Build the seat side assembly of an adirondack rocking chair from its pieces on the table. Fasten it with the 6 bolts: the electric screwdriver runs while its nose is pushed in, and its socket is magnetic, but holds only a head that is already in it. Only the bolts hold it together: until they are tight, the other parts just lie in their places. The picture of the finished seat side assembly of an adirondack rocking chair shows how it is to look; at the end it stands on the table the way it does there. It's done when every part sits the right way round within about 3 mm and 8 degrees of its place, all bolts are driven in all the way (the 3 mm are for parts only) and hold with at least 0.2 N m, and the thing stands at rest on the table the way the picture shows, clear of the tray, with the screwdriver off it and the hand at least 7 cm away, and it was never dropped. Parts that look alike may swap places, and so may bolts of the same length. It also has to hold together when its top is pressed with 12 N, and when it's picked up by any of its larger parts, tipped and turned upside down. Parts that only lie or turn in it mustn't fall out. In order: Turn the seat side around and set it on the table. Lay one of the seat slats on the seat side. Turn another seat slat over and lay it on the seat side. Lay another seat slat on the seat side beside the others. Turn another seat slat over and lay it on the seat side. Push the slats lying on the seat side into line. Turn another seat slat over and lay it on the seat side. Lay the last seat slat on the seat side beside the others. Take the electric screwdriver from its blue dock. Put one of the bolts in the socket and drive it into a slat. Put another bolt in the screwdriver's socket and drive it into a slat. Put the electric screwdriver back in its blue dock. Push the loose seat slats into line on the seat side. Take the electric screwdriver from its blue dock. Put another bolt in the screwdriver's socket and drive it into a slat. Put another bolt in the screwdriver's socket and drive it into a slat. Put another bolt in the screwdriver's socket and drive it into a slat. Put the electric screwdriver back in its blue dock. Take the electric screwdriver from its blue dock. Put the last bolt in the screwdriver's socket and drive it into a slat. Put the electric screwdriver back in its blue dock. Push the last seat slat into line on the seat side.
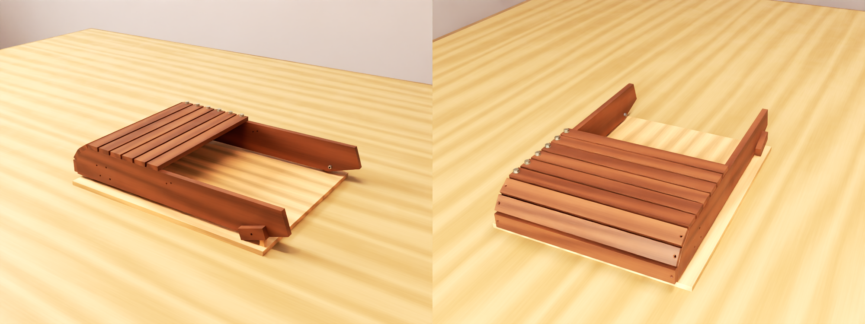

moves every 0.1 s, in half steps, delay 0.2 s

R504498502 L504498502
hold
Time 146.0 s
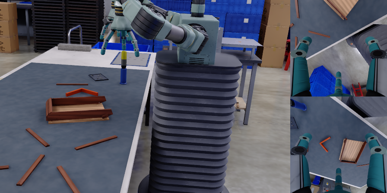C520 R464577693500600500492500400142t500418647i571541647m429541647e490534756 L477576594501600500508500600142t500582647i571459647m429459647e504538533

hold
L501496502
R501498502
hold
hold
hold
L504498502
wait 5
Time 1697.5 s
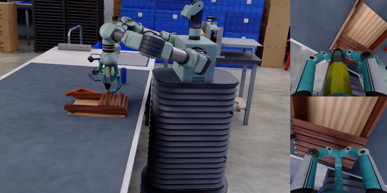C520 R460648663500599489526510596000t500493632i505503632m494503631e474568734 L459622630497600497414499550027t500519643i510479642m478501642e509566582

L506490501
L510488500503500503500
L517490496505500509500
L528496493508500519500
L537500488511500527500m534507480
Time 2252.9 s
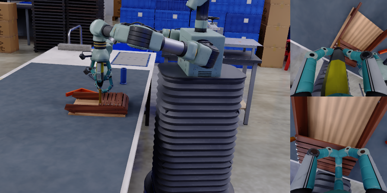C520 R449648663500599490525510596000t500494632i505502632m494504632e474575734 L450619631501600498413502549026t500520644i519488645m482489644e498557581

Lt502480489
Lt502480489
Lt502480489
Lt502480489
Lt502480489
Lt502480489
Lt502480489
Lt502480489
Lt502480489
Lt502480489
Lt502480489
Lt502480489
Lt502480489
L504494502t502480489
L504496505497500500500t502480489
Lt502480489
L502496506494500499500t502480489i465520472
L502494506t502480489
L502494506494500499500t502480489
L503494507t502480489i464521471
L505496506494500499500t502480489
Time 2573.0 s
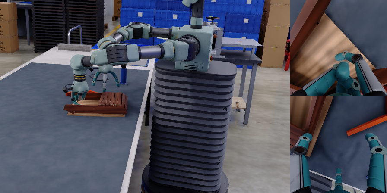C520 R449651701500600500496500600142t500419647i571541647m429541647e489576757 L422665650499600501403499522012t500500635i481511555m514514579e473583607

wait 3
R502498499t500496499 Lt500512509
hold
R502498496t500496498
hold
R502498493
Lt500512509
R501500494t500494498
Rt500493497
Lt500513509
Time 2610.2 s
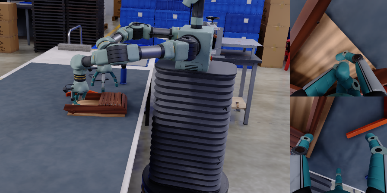C520 R447651701500600500495500600142t500421648i571541647m429541647e489576754 L422665650499600501402499522012t500500635i481511555m514514579e473583607

hold
Rt500483491
hold
Rt500482491
Rt500482491
Rt500481491
Rt500481490
hold
Rt500481490
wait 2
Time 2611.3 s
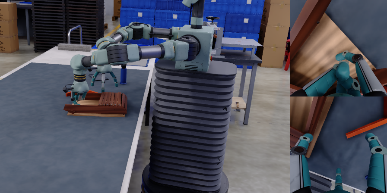C520 R447651701500600501495499600142t500420647i571541647m429541647e489576754 L422665650499600501402499522012t500500635i481511555m514514579e473583607

Rt500482492
hold
hold
Rt500483493 Lt500516512
hold
hold
hold
hold
Rt500482491
hold
hold
Rt500481490
hold
hold
Rt500480490 Lt500516511
hold
hold
hold
hold
hold
hold
hold
hold
hold
hold
Lt500516510
hold
hold
hold
Lt500515511
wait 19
Lt500514511
hold
hold
hold
Lt500515511
hold
hold
hold
hold
hold
hold
hold
hold
Lt500515512
hold
hold
hold
Lt500516511
hold
hold
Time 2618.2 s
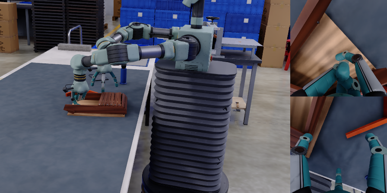C520 R447651701500600501495499600142t500419647i571541647m429541647e489576754 L422665650499600501402499522012t500500635i481511555m514514579e473583607

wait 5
Lt500517510
hold
R498498488
R497498490
hold
L504520502
R497498487 Lt500515511
R497496487t500482491
hold
hold
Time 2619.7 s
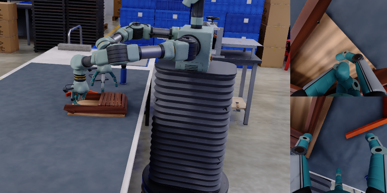C520 R446651701500600501496499600142t500419647i571541647m429541647e489576754 L422665650499600501402499522012t500500635i481511555m514514579e473583607

hold
hold
hold
hold
hold
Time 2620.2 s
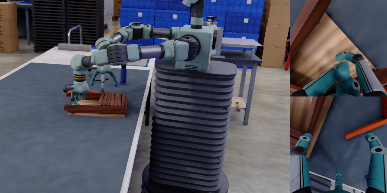C520 R446651701500600501496499600142t500419647i571541647m429541647e489576754 L422665650499600501402499522012t500500635i481511555m514514579e473583607

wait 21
Lt500515512
hold
hold
hold
hold
hold
Lt500516511
hold
Rt500482491
hold
Lt500517511
hold
hold
hold
hold
hold
hold
hold
hold
hold
hold
hold
hold
hold
hold
hold
Lt500517511
hold
hold
hold
hold
hold
hold
hold
hold
Rt500483491
hold
hold
hold
Rt500482492
Rt500483492
hold
Rt500483492
hold
Rt500483493
hold
Rt500484493
Rt500484492
Rt500483491
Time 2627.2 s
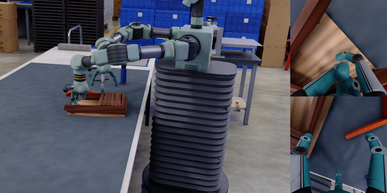C520 R446651701500600501496499600142t500420648i571541647m429541647e489576753 L422665650499600501402499522012t500500635i481511555m514514579e473583607

hold
Rt500482491 Lt500517510
Rt500482491
Rt500482490
R501498492t500481490
R502498493 Lt500517511
R501498494 Lt500517512
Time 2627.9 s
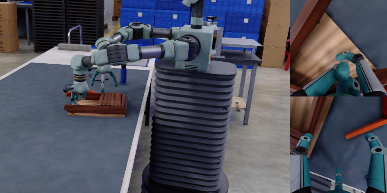C520 R446651701500600501496499600142t500420647i571541647m429541647e489576753 L422665650499600501402499522012t500501634i481511555m514514579e473583607

R500496497
R502498499t500482491
R501498502t500482491 Lt500516512
R502498506
R503496507t500485492
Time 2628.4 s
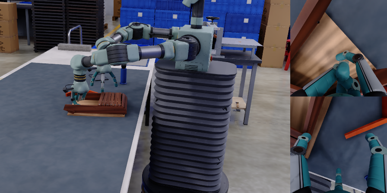C520 R446651702500600501496499600142t500416645i571541647m429541647e489576754 L422665650499600501402499522012t500501634i481511555m514514579e473583607

R502492509t500487493 Lt500516511
R502484509t500489494
R503470507t500492496
R504458505t500495498 Lt500516512
R504448505t500503502
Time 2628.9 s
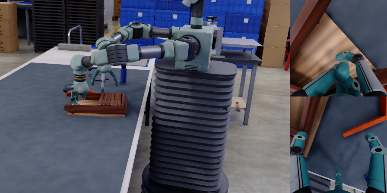C520 R446650703500600501496499600142t500406641i571541647m429541647e489575757 L422665650499600501402499522012t500500634i481511555m514514579e473583607

R502448506t500512506
R502454506t500513506
R501466504
hold
R500490503
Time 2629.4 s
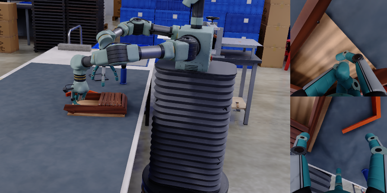C520 R447641704500600500496500600142t500417646i571541647m429541647e490569758 L422665650499600501402499522012t500500635i481511555m514514579e473583607

hold
hold
hold
hold
hold
hold
Lt500515512
hold
hold
Lt500516512
hold
hold
hold
hold
hold
hold
hold
Lt500517511
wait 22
Lt500517511
hold
hold
hold
hold
hold
hold
